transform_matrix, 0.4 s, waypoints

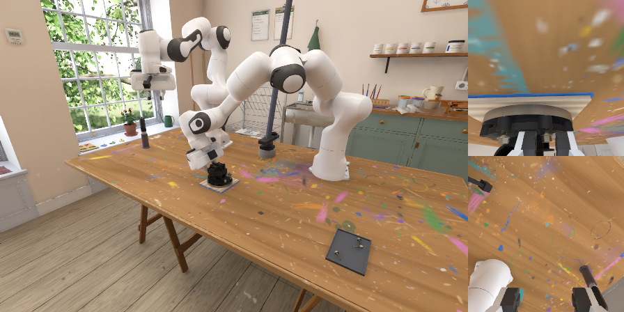R 432 -397 1111, 0 0 -100, 58 -82 0, 47. L 403 -81 804, -3 52 -85, -100 1 4, 17. Camera 1137 532 1252, -77 -52 -37, -56 83 0
right matrix: 0.818 0.576 0.000 0.432 0.576 -0.818 -0.001 -0.397 0.000 0.001 -1.000 1.111; gripper: 0.047
left matrix: -0.029 -0.999 -0.033 0.403 -0.852 0.007 0.524 -0.081 -0.523 0.043 -0.851 0.804; gripper: 0.017

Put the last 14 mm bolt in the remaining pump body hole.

right matrix: 0.818 0.576 0.001 0.432 0.576 -0.818 -0.001 -0.398 0.000 0.001 -1.000 1.111
left matrix: -0.015 -0.999 -0.035 0.404 -0.856 -0.005 0.516 -0.092 -0.516 0.038 -0.856 0.849
